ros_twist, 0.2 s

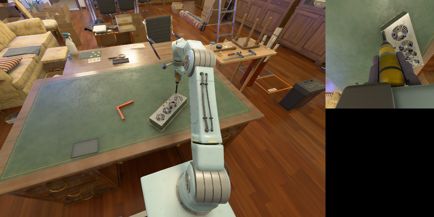R 708 -157 977, -1 3 -100, -98 -21 1, 33. Base. Camera 14 161 1523, 62 -20 -76, -30 -95 0

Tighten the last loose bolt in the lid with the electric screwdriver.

twist: {linear: {x: -0.001, y: 0.000, z: 0.011}, angular: {x: 0.00, y: 0.00, z: 0.00}}
gripper: {position: 0.000}
cmd_vel: {linear: {x: 0.000, y: 0.000}, angular: {z: 0.00}}
